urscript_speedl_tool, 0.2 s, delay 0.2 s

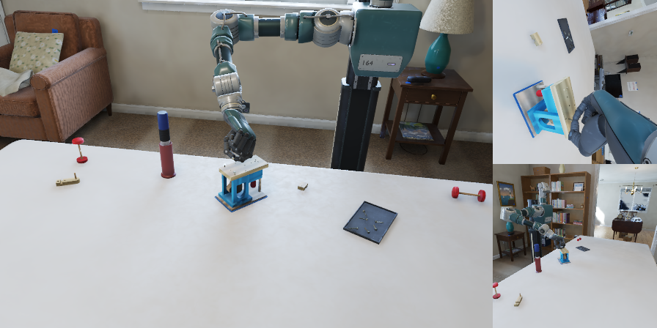R -30 546 932, -37 79 -48, 79 0 -61, 0, tips 17 41 106, 19 54 108, 6 43 71, -10 41 63, -22 40 57. Base. Camera 662, 1 51 86, 100 -1 0

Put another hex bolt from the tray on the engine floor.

speedl(in_tool([0.000, 0.000, 0.000, 0.00, 0.00, 0.00]), a=5)
rq_move(255)
set_thumb([0.000, 0.000, 0.000])
set_index([0.000, 0.000, 0.000])
set_middle([0.000, 0.000, 0.000])
set_ring([0.000, 0.000, 0.000])
set_little([0.000, 0.000, 0.000])
set_base([0.000, 0.000, 0.00])
